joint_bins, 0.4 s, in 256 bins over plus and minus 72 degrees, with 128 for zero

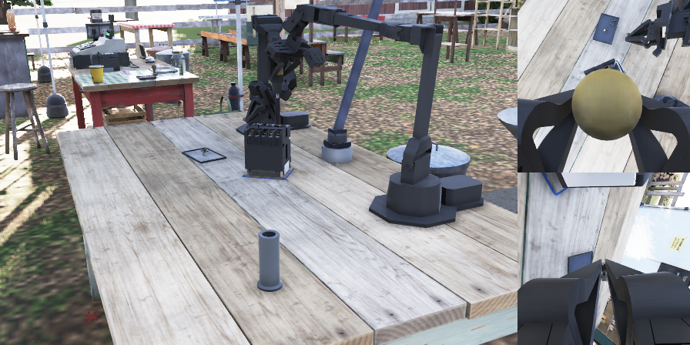R joints 85 3 125 -71 60 14, 260 -130 135, 84 14 -53, 46 33 82, 4. L joints 64 -4 85 1 69 -4, 252 79 299, 21 -44 -87, -92 -39 -2, 35. Camera 897 1484 525, -36 -88 -31, -92 39 -2

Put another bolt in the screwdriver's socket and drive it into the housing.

143 127 135 107 128 84 0 128 128 128 128 128 128 97
